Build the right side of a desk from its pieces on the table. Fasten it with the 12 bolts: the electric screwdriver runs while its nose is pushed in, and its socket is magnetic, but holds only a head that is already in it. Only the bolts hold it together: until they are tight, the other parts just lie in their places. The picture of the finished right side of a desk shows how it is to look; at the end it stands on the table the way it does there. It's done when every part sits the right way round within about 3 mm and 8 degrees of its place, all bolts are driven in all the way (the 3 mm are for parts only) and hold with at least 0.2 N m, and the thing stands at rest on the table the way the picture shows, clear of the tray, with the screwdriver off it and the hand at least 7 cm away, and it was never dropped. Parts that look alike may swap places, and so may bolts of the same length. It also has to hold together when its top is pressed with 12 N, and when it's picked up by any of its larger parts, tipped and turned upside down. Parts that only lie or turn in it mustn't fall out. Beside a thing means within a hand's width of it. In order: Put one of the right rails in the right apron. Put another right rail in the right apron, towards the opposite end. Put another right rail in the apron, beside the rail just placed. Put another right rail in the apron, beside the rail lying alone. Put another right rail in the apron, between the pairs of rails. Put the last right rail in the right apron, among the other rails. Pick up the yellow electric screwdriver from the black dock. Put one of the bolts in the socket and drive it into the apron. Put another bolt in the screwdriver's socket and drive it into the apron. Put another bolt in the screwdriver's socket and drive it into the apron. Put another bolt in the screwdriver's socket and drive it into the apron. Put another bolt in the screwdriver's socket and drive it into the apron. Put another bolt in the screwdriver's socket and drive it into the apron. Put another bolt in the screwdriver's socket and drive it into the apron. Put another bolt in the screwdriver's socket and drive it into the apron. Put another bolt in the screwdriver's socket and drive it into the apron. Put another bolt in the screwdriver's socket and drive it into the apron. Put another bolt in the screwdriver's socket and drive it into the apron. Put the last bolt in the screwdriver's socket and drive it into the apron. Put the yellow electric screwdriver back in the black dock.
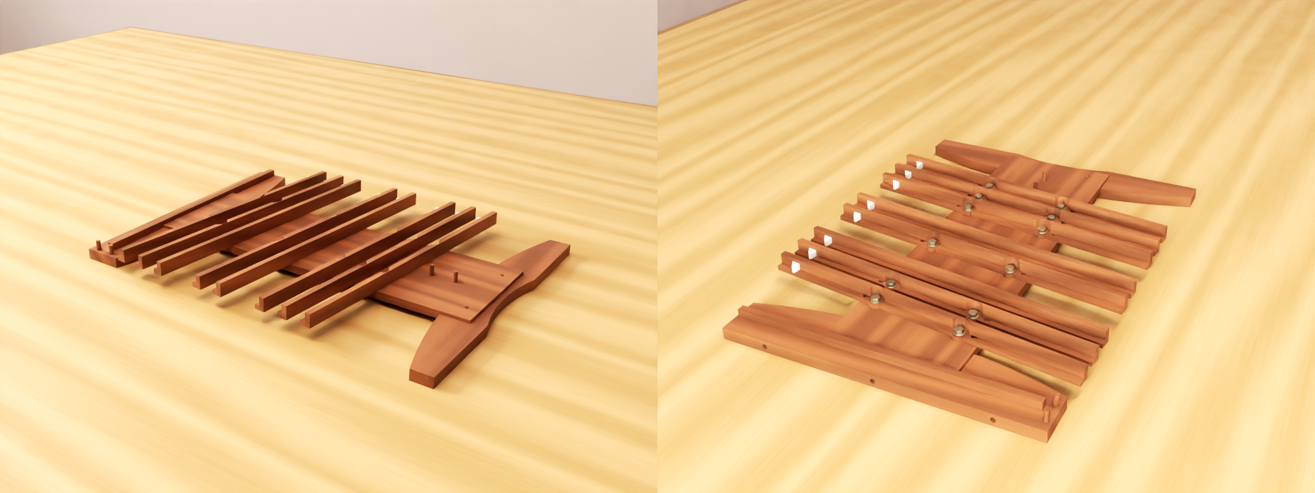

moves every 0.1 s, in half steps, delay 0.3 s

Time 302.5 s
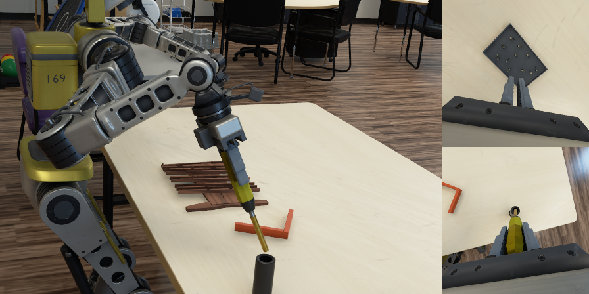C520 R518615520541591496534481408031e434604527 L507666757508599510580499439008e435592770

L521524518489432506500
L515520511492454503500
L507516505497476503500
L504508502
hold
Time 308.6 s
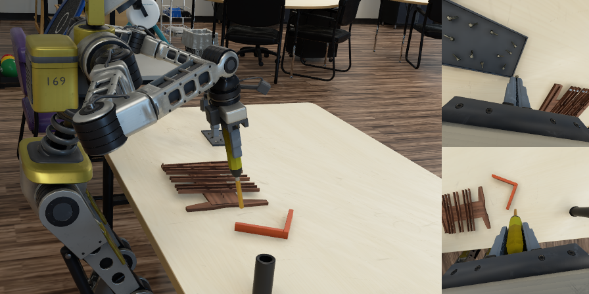C520 R517622579520596520538512408031e453594524 L507672743511595472533470410001e432601770

R499510604513498510500 L490492459496574459500
R500508602513498510500 L490494459497574457500
R502510603514498513500 L488494458497572455500
R503510606514496513500e583474549 L489494460499566456500
R501510605513496510500 L487494464501558457500
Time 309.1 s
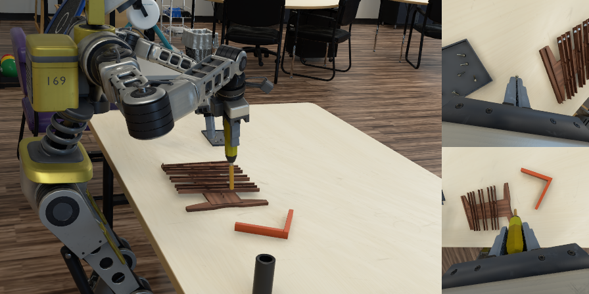C520 R516625607508595531538526411031e475587528 L504670732517589457456468416001e427604771

R501506605513498510500 L490494472500546465500
R501506605512498512500 L493498480499530478500
R503506606512498512500e567488572 L498498490498516488500
R501508605515498511500 L500500496500506496500e500498500
R503506606515498511500e555498576
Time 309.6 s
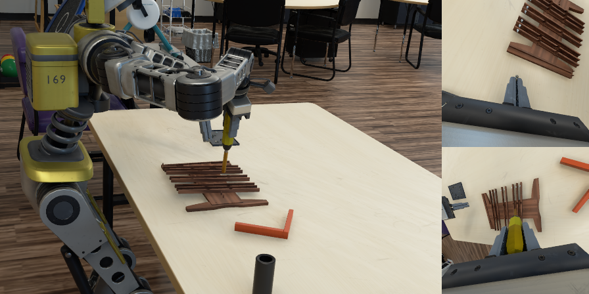C520 R515629635496591542536540416031e498581542 L501669722522581446410495456001e422606771

R503506604513498510500
R503512604512498512500
R502508607515498511500
R500506600513498510500
R502504588511498509500
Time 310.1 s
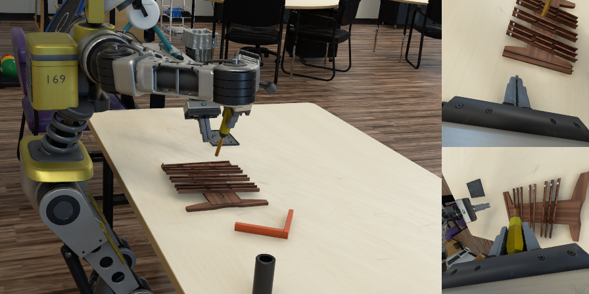C520 R515632663485585551533553422031e514580564 L501669721522580444407499463001e422607771

R503500564508498506500
R502498540507500503500
R503496519
hold
R502498501
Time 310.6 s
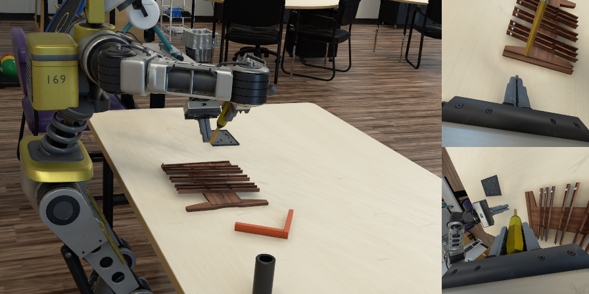C520 R514634687475578558528563428031e521585584 L501669721522580444407499463001e422607771

R502498501
hold
hold
hold
hold
hold
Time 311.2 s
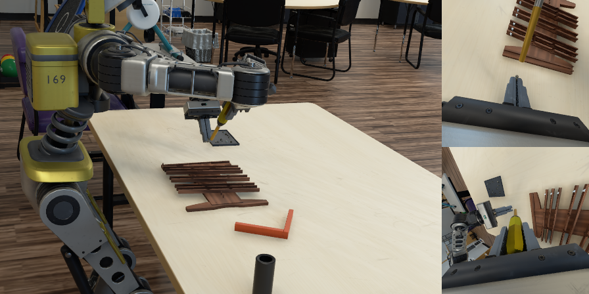C520 R514634690475577559528564429031e522586585 L501669721522580444407499463001e422607771

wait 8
L502500496
L504500491
L505498483
L505498478
L507496479
L505494483
L506492487
L504488491
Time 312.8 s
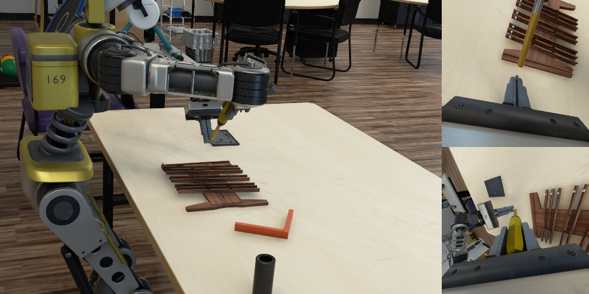C520 R514634690475577559528564429031e522586585 L502668718522580444407500463001e423607770

L503488493
L503488493
L504488491
L505486489
L503488488
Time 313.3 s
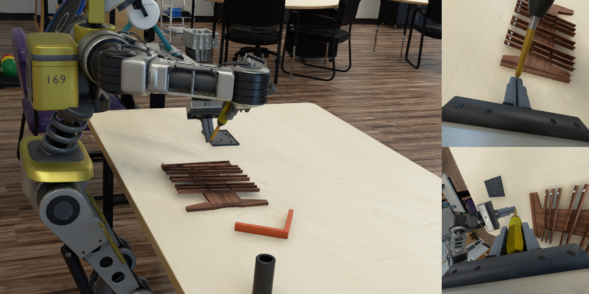C520 R514634690475577559528564429031e522586585 L503666714522580444407499463001e425607770

L505490489
L504490491
hold
L503496497
L503498499
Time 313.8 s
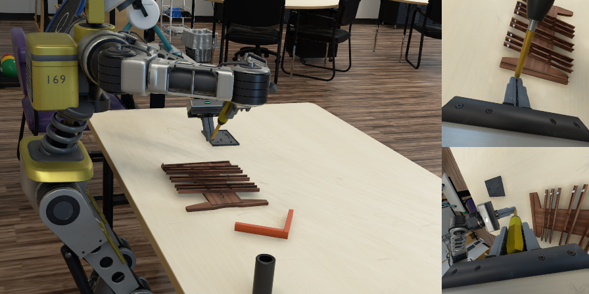C520 R514633689475577559528564429031e522586585 L504665713522581445407499462001e426606770

L500500500
L499502502
L499502502
hold
hold
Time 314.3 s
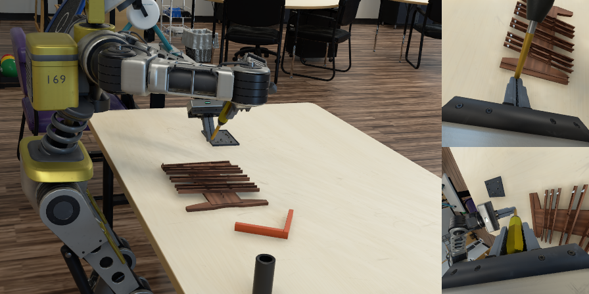C520 R514633689475577559528564429031e522586585 L504665713522580444407499463001e426606770

L502500501
hold
hold
L500498500
hold
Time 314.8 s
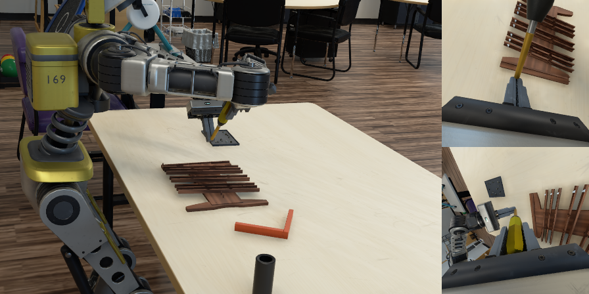C520 R514634690476577560528564429031e522586585 L504665714522580444407499463001e426607770

hold
hold
hold
hold
hold
hold
hold
hold
hold
L500500500
hold
L499502502
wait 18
L498502499500500500514
L498502499500500500508
hold
hold
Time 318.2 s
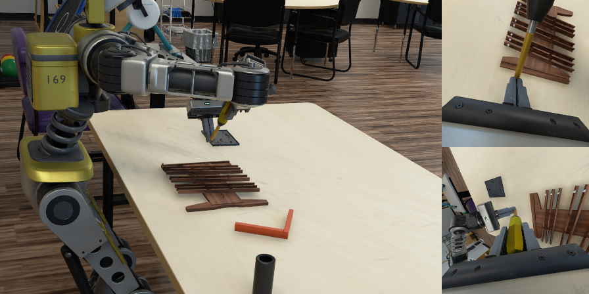C520 R514634690476576560528564429031e522586585 L504666714522580444407499463001e426607770

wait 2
L500498500
R501496498 L498498504
R500494496 L496498509
R494490493496500498500 L488498512500496500500
R485488494486500496500 L477500512500488500500
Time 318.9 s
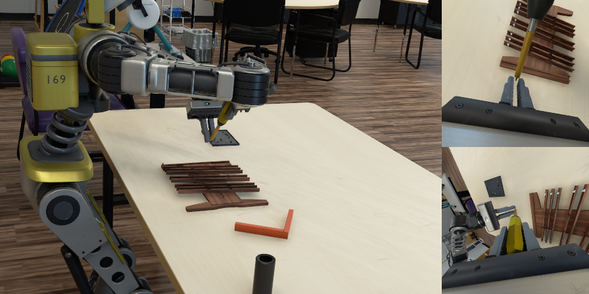C520 R514634690475577559528564429031e522586585 L503666714522580444407499463009e425607770

R464488493472498490500e502444540 L463506495503476499500
R442490493457498484500 L452512475501464498500
R429492493450500479500 L449514461499456497500
R426494494447500477500 L452514455496454498500
R431498492450500481500 L456516455494458498491
